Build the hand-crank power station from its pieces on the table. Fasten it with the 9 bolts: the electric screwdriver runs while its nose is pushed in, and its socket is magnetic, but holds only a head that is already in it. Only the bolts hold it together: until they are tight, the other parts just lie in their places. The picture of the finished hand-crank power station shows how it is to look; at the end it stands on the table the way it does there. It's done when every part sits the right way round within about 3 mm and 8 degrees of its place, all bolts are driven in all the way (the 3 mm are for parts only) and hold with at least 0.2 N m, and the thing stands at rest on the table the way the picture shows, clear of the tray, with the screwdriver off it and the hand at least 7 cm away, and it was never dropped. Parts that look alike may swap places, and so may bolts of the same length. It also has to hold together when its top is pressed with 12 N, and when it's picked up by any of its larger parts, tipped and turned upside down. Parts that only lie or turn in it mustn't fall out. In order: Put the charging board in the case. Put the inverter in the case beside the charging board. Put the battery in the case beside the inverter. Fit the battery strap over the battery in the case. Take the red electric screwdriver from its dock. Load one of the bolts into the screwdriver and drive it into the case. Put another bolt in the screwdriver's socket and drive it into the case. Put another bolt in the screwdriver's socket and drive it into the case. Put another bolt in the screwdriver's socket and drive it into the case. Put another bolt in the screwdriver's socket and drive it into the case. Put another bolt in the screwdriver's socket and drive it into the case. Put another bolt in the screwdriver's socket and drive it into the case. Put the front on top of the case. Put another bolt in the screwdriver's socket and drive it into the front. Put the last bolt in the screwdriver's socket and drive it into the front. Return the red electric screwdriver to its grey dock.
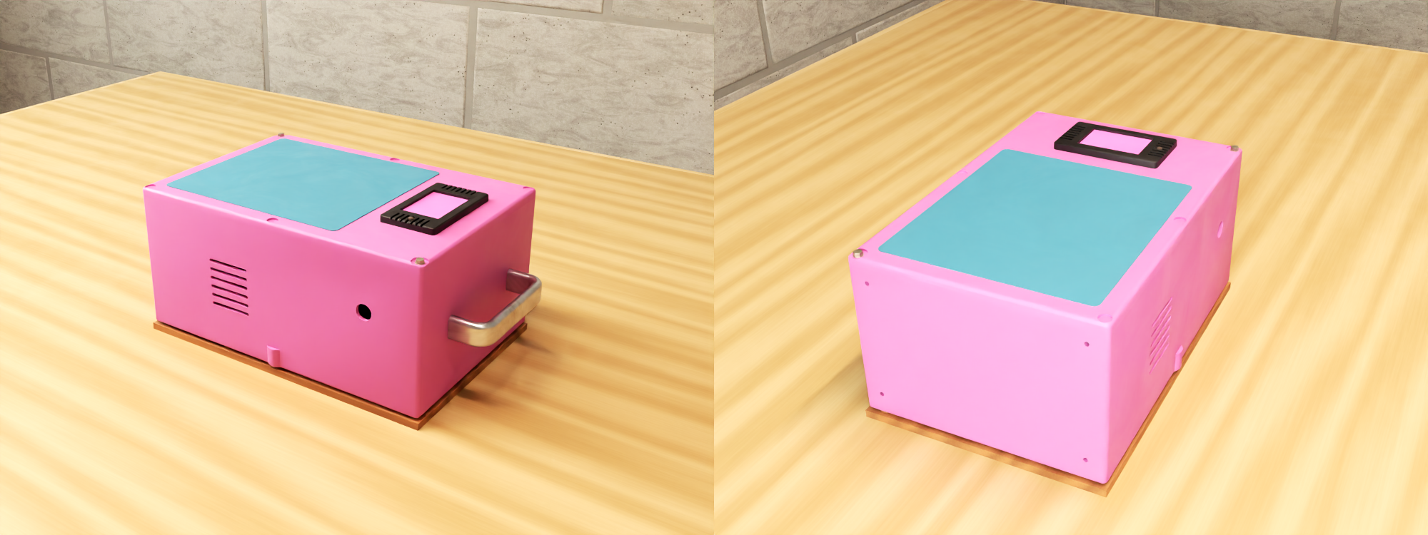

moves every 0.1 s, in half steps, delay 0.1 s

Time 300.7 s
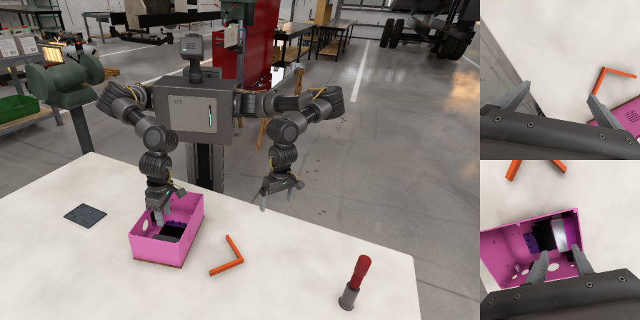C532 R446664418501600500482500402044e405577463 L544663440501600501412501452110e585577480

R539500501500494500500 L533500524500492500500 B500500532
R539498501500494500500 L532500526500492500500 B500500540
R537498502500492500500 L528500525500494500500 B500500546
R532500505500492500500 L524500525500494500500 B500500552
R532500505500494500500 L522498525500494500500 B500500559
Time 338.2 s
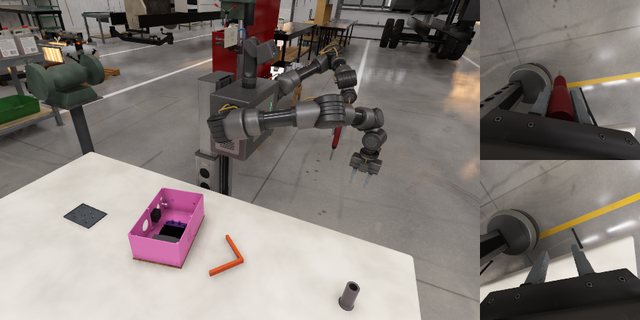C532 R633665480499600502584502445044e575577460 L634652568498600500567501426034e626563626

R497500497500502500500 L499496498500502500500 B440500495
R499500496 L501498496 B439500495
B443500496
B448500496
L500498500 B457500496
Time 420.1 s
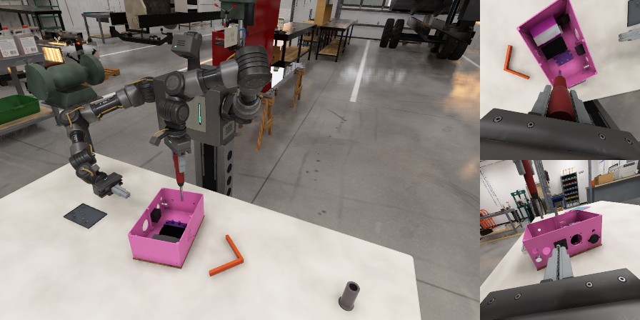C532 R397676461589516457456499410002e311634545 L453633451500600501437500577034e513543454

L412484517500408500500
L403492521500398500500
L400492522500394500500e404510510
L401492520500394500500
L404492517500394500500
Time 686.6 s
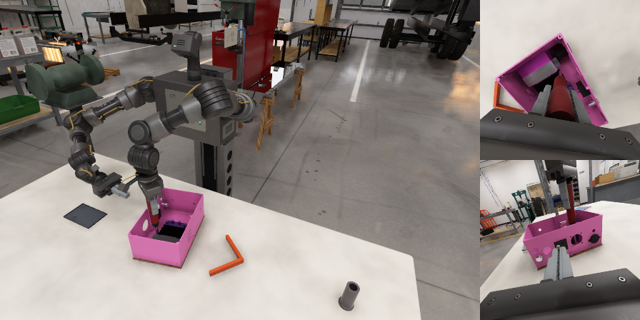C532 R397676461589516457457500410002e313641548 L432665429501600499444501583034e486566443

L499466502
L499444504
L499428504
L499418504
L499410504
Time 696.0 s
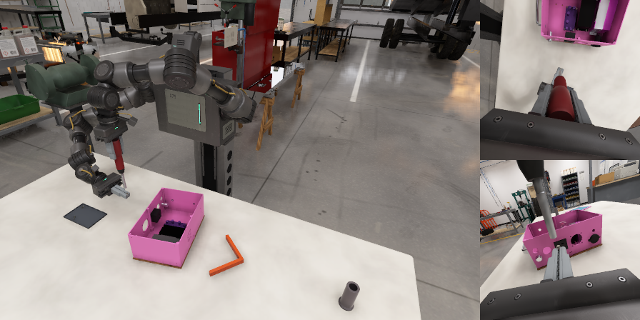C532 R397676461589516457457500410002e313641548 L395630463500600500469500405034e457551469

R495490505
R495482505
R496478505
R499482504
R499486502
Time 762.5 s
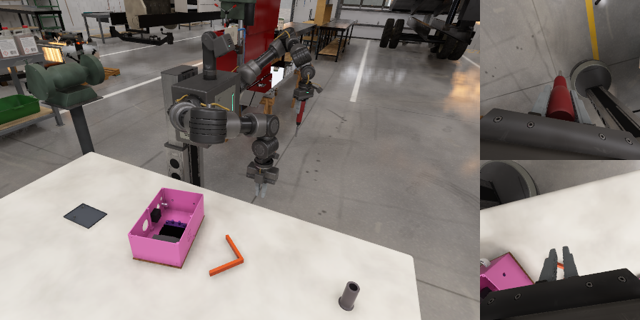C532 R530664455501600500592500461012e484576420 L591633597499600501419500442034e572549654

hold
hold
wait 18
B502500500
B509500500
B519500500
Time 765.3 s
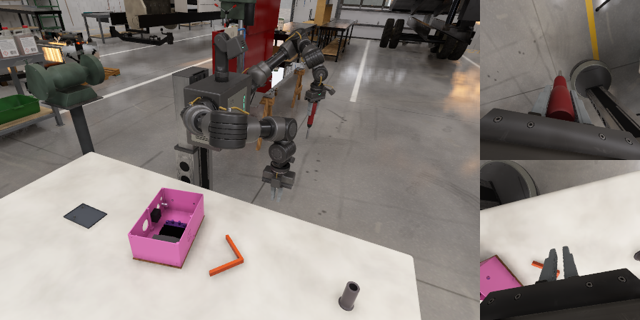C532 R547664447501600500592499461012e501576412 L608632589499600500419500442034e589549647

B564500500
B564500500
B562500500
B558500499
B553500499
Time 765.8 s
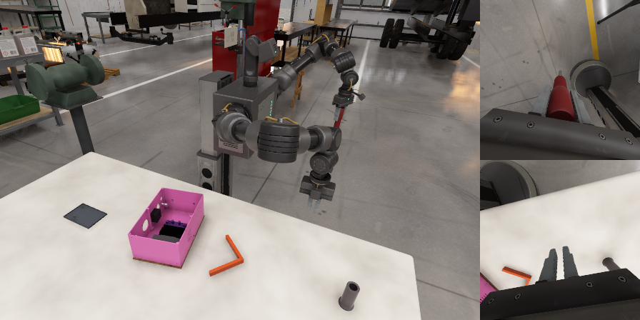C532 R579665433500600500592500461012e533576398 L641633575499600501419499442034e621549633

B544500500
B534500500
B524500500
B512500500
hold
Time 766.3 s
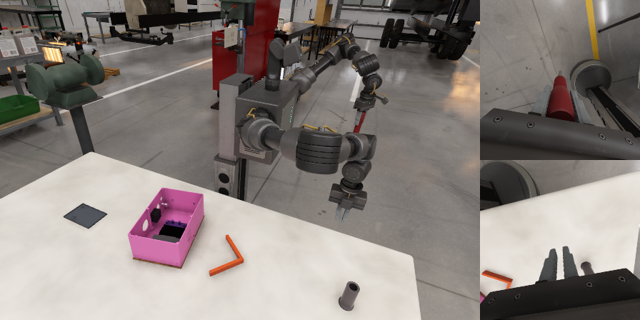C532 R600665424500600500592500461012e553576389 L661633566499600501419499442034e641549624

hold
hold
hold
hold
hold
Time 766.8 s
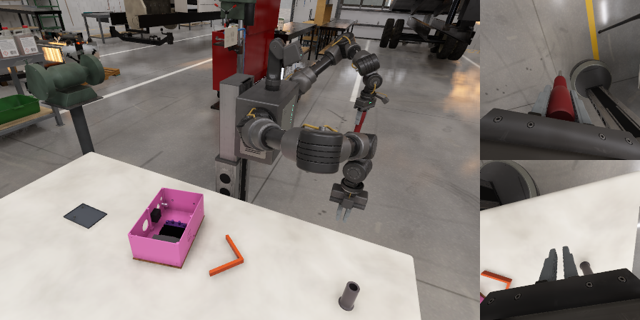C532 R599664424501600500592499461012e554576389 L661632566499600500419500442034e642549624

hold
hold
hold
hold
hold
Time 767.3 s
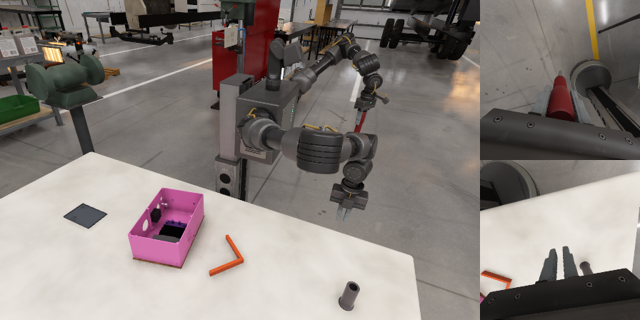C532 R600664424501600500592499461012e554576389 L661632566499600501419500442034e642549623

hold
hold
hold
hold
hold
hold
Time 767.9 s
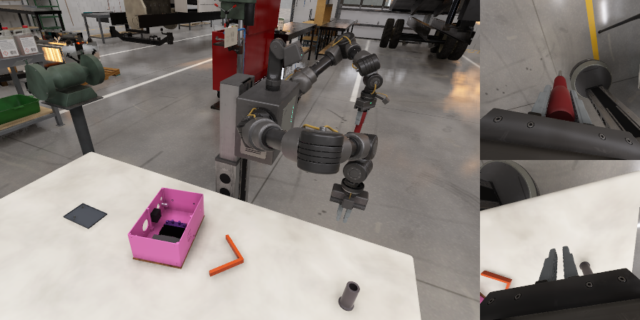C532 R600664424501600500592500461012e553576389 L661633566499600501419500442034e642549623

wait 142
R498500499500500500540
R496504491500502500540
R491508479500506500540
R483514464500512500533
R475518447502516501500
R468524429502520501500
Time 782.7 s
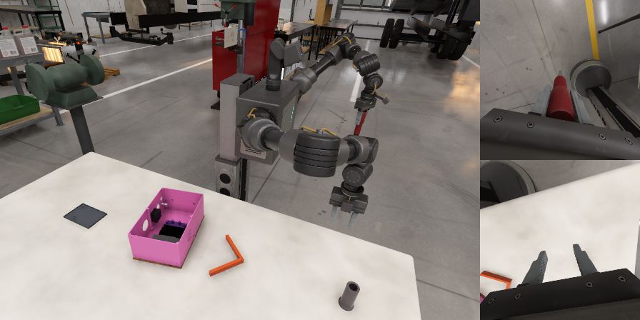C532 R598666420500600500590500457058e550578387 L662633566499600500419499442034e642549624

R464530413500526500500
R462532404500528500500
R464528405500526500500e436524482
R460528406500526500500
R457530407500526500500
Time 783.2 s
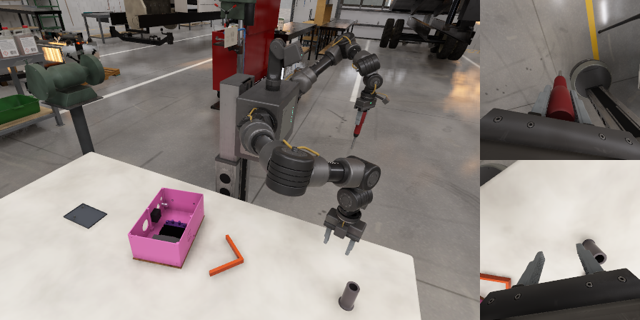C532 R589673398500600502579501438062e534586381 L661633566499600501419500442034e642549624

R455532409499526502500
R458528412499526502500
R460526412500526500500
R460528412500526500500
R460530412500526500500e484512498
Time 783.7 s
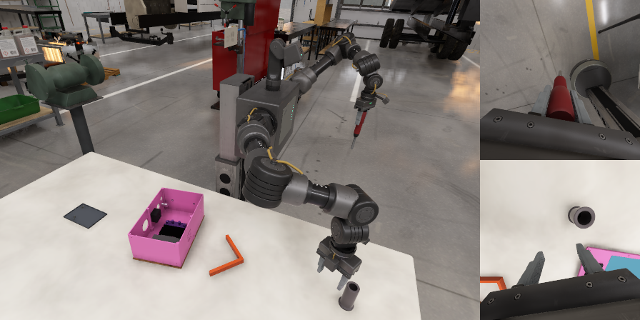C532 R578681374500600503562502421062e521593379 L661633566499600501419500442034e642549624

R463530415499526502500
R462530413499526502500
R459530410500528500500
R462530415500526500500e511528499
R467528426499522502500
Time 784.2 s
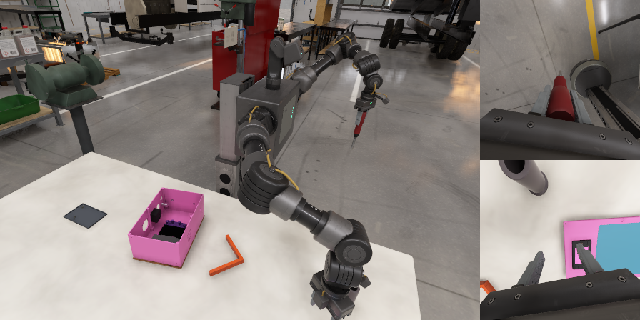C532 R567689351499600504541504409062e520597378 L662633566499600501419500442034e643549624

R476524444498516501500
R488518459498510499500
R493514479500506500500
R496508493
R498504499
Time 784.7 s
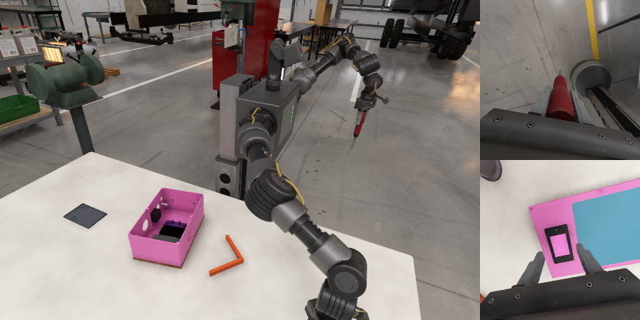C532 R562695337499600504528505404062e526602378 L661632566499600501419500442034e642549623

hold
hold
hold
R500500500
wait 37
R500504500
R500508500
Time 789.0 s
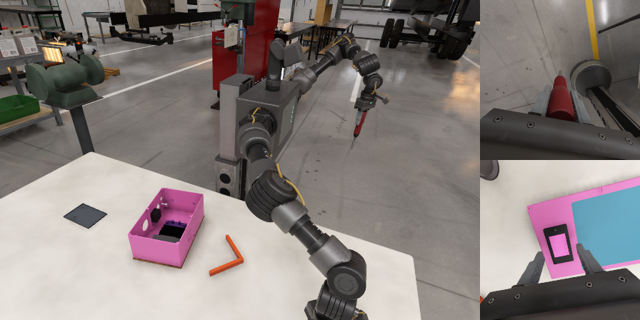C532 R561696337499600504528504404062e526602378 L661633566499600501419500442034e642549623

R501516502
R501522502
R501522502
R499518502
R498514501
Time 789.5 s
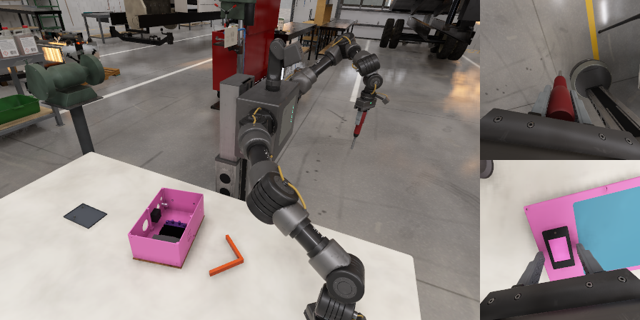C532 R562700338499600504528504404062e527604378 L661633566499600501419500442034e642549624

R498510501e498514499
R499506502
R500506500
hold
hold
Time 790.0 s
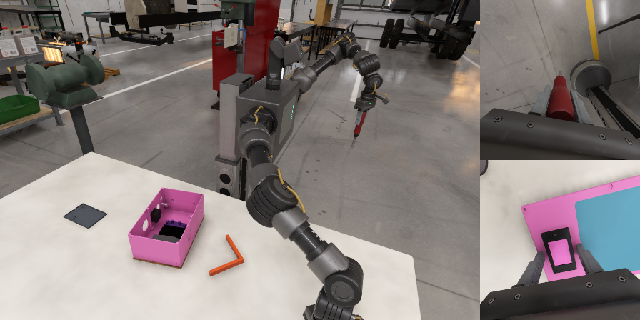C532 R562703338499600504528504404061e527607378 L661633566499600501419500442034e642549623

R500502500500500500474
hold
hold
hold
hold
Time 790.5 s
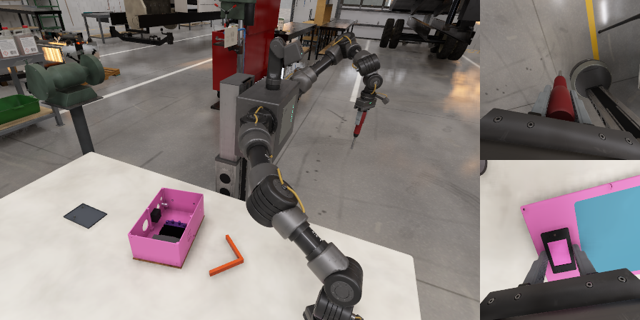C532 R562703338499600504528504404048e527607378 L661633566499600500419500442034e642549623

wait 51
R500500500
R500492500
R500480500
R504462499
R513446499
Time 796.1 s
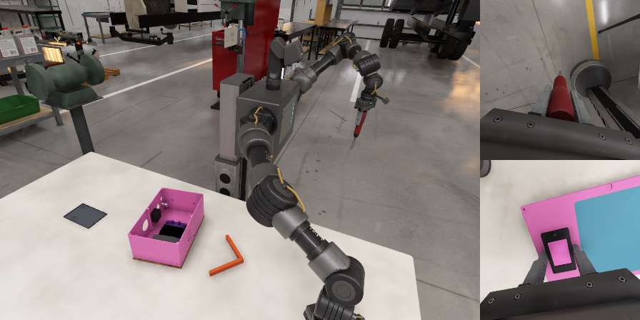C532 R562700338499600505528505404048e527606378 L661633566499600501419500442034e642549623

R531440500
R551444502
R572458501498500499500
R584468503
R591470509
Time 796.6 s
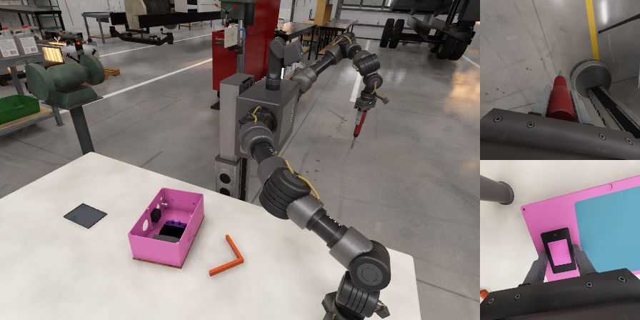C532 R574688338499600504528504404048e534600379 L661632566499600501419500442034e642549623

R591468517
R589466529496500499500
R587466539
R583464552
R578464563498498499500e531470517
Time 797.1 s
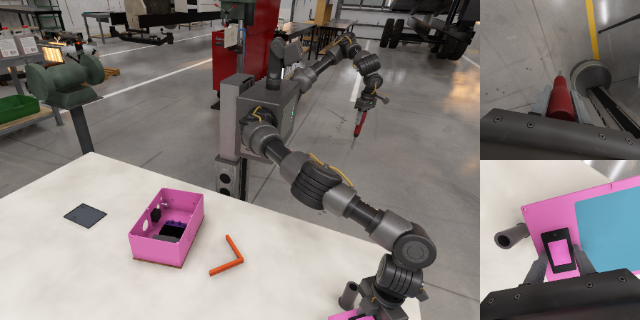C532 R597680345499600503527503404048e554597385 L661633566499600501419500442034e642549623

R566468575496498499500
R556472588e500462506
R542472595
R528472599e491460504
R514470599
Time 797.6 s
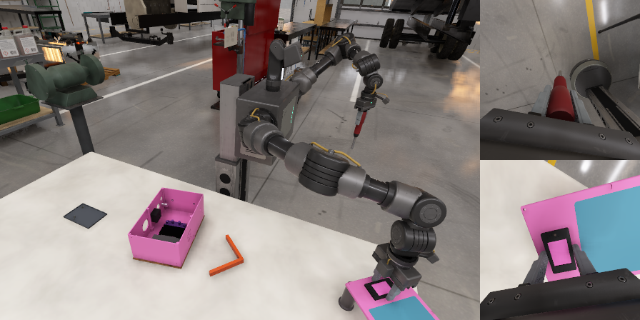C532 R612672367500600501528501404048e558589387 L661632566499600501419500442034e642549623

R503472602498500499500e483462501
R491474606
R483478605e484474500
R477478597e485472502
R474476592e488464505
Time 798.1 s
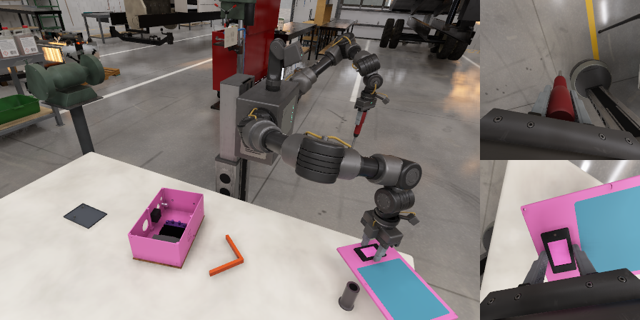C532 R612666394500600500528500404048e554581388 L661632566499600501419500442034e642549623

R464476592
R458476592498500499500
R457480588e495480505
R461480580
R473484561
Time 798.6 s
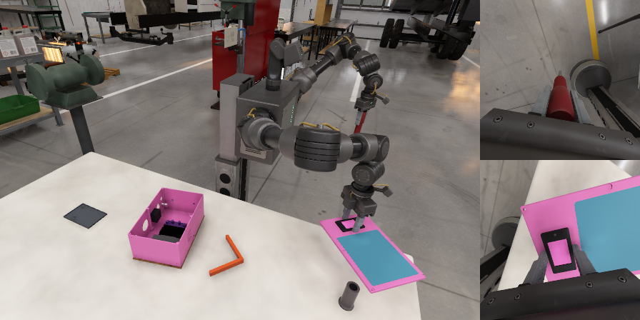C532 R602661417501600499527499404048e551574389 L661633566499600501419500442034e642549623

R483490539
R491496518
hold
hold
hold
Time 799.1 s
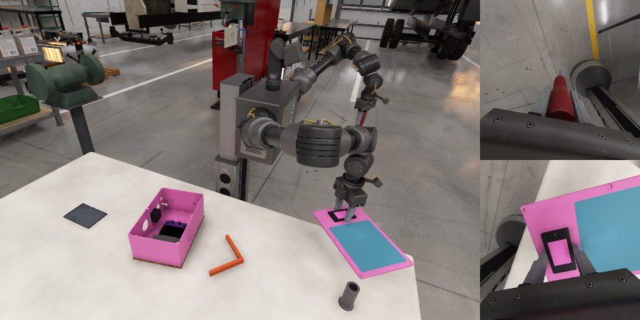C532 R599659424501600500528500404048e552572390 L661633566499600501419500442034e642549623

hold
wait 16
B498500500
B491500500
B481500499
R493494502 L493494502 B471500499
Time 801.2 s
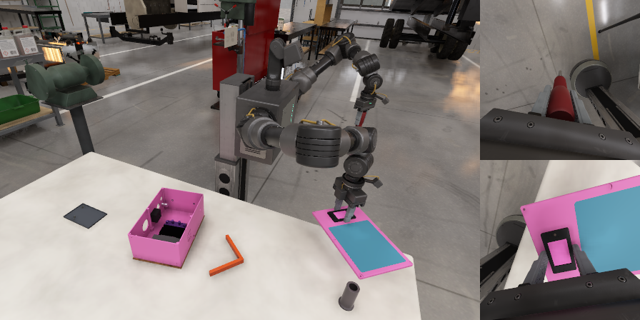C532 R598660424500600500528500404048e551572390 L661633566499600501419499442034e641549624

B461500499
R491494502 B453500498
L496496499 B447500498
B441500498
R498498499 B436500498
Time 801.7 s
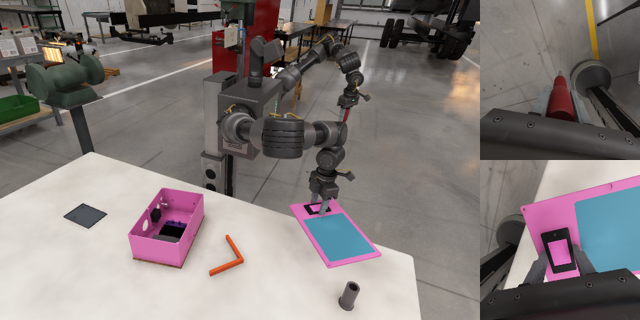C532 R576659433500600500527500404048e529572399 L640633575499600501418500442034e621549632

B433500497
B433500497
B433500497
B436500498
B440500498
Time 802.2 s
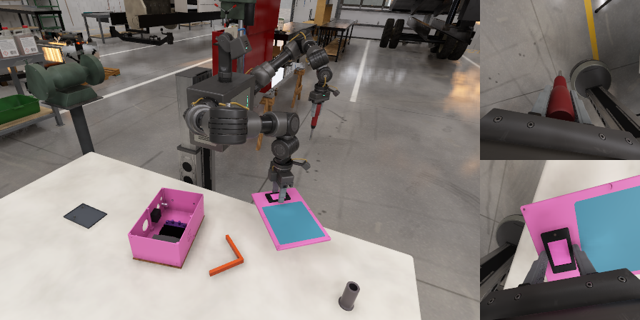C532 R542659448501600500526500404048e495572414 L606632588499600501418500443034e588549646

B444500498
B451500498
B459500498
R504500499 B467500499
L504500501 B477500499
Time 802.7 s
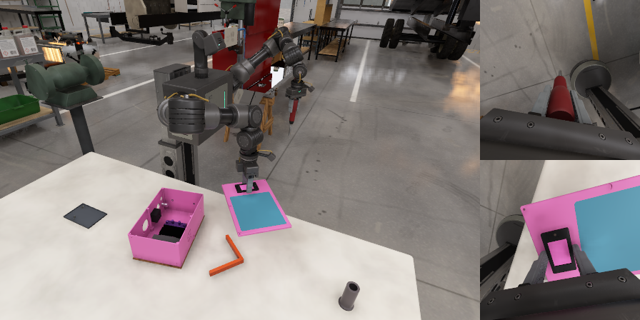C532 R514659459501600500526499403048e467572426 L580632600499600500418500443034e562549657

R506500500 B487500500
L504500501 B495500499
R501500496 L503500497 B500500495
R492500492498502499500 L504500487500502500500 B501500486
R478498488498506499500 L503498474500506500500 B500500477
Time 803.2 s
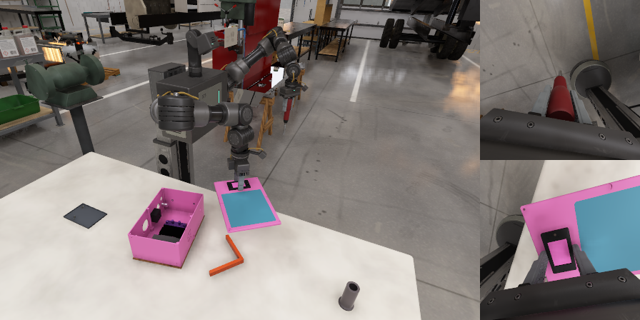C532 R508659462501600500525500403048e460572429 L575633602499600500417500444034e557549660

R467498485501508498500 L499494466500508500500 B500500469
R463498483501508498500 L498494464500508500500 B500500462
R465498484500506500500 L500498465500508500500 B500500454
R468498487498506501500 L501498467501506498500 B500500447
R469498491498506501500 L498498468501506498500 B500500441
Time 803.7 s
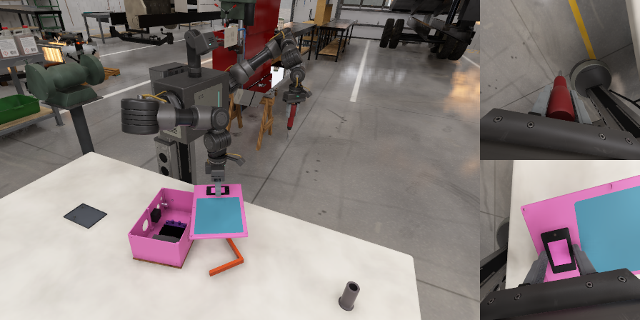C532 R485659451501600500507500400048e432574426 L576632577499600501408499461034e567548637

R471498494498506499500 L495496472500506500500 B500500436
R472498494500506500500e470500502 L492496475500506500500 B500500432
R476498497500506500500 L493496479500506500500 B500500428
R477496500 L495498482 B500500423
R481496501498504499500 L492498483498504499500 B500500421
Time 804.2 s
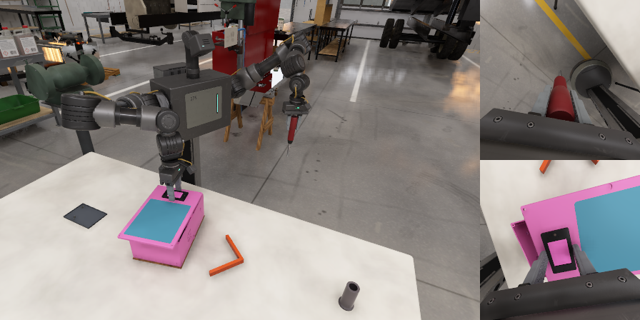C532 R445659444501600500476500403048e387575434 L569633536500600501400500490034e576548597

R483498501 L492498485 B500500419
R487498503 L494496492500502500500 B500500419
L497496497 B500500419
L499498502 B500500420
R504496501 L501498504 B500500422
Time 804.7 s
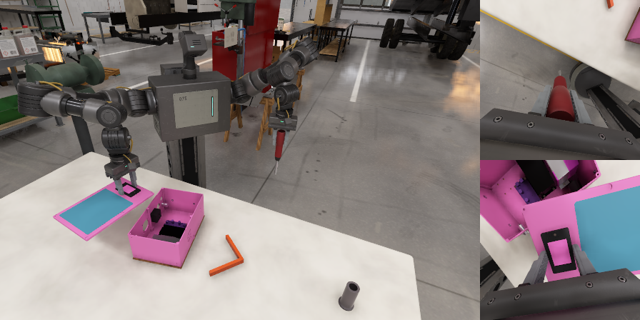C532 R399659451501600499446500416048e341576460 L548632496500600501403500523034e573548552

R506496500 L504498507 B500500424
R507498498 L506496508 B500500427
R510498494499498502500 L510498509500498500500e506494508 B500500433
R515498492499496502500 L513498512500496500500 B500500437
R517498490498496501500 L517498513500494500500 B500500443
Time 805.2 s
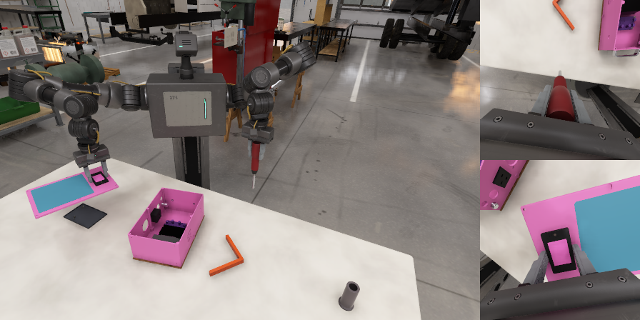C532 R367659467500600499425500434048e313575492 L521632470500600501413500550034e561547517

R520498489498496501500 L521498514500494500500 B500500450
R521496485499494502500 L524496517500494500500 B500500457
R524496482500494500500 L526498518500494500500 B500500464
R524496480500494500500 L527498516500494500500 B500500471
R524498480499492502500 L529498514500494500500 B500500479
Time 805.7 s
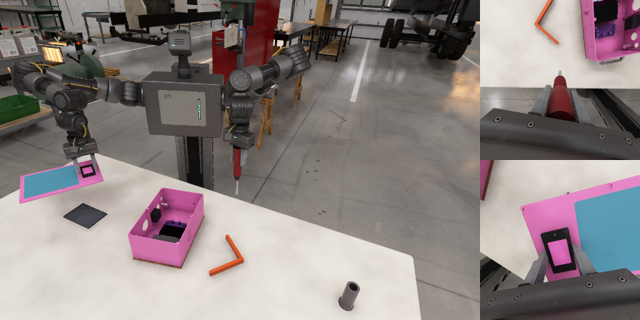C532 R352659479500600499416500445048e303574511 L506632461501600501420500561034e553548499

R527498478499492502500 L531498517500492500500 B500500487
R529498477498492501500 L533498517500492500500
R527496478498494501500 L533498517499492502500
R521496483499494502500 L525498515
R511498491 L514498510500498500500
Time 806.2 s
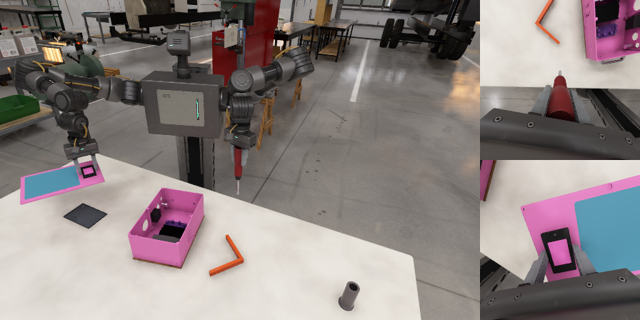C532 R355659476500600499418499443048e308572509 L509633462500600501419499558034e558550499

R503498497 L505496505501498498500
R498498499498500499500 L499496502
hold
hold
hold
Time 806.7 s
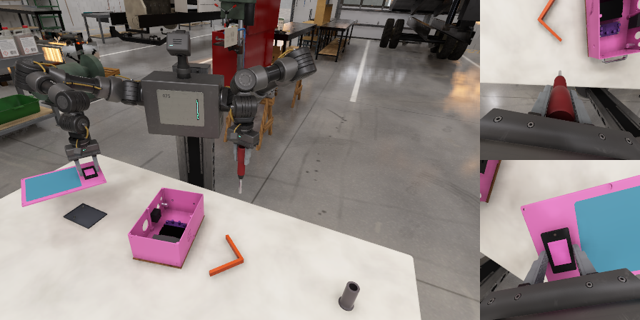C532 R356659475500600499419499442048e308572509 L510632463500600501418500557034e558550500

hold
hold
hold
hold
hold
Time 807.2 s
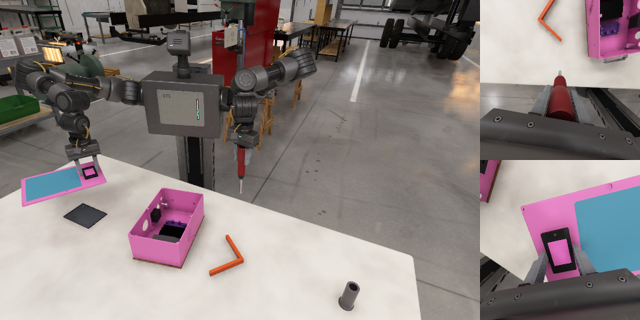C532 R356659475500600499419499442048e308572509 L510632463500600501418500557034e558550500

hold
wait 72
R508498500499498502500
R521500498499494502500e518488486
R543504493500490500500e537476473
R561506490500484500500
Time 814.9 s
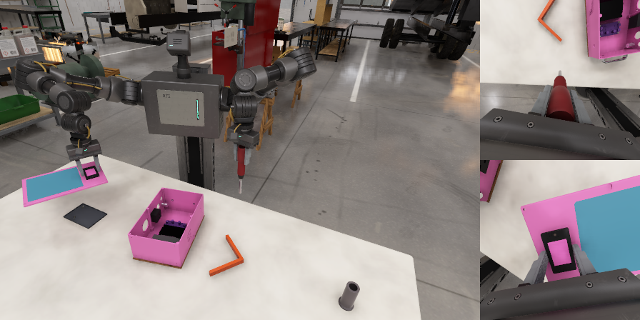C532 R358659475500600499420499440048e310572507 L510632463500600501418500557034e558550500

R578506489498480501500
R588506489498478501500e571490445
R591504486499478502500
R588502483500478500500
R586500481498476499500
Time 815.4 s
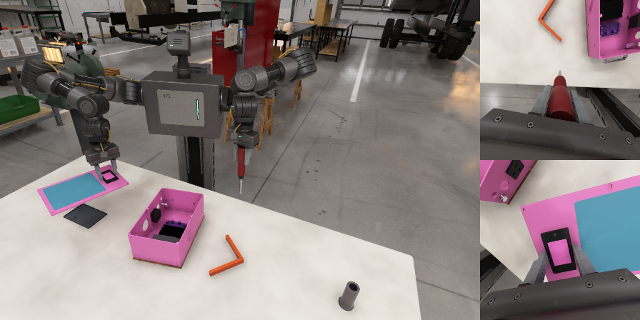C532 R378661472499600499431499427048e327568494 L510633463500600501418500557034e558550500

R586500481498476499500e579494462
R588502483499476502500
R592502484499478502500
R594504483498476501500
R592508482498476499500
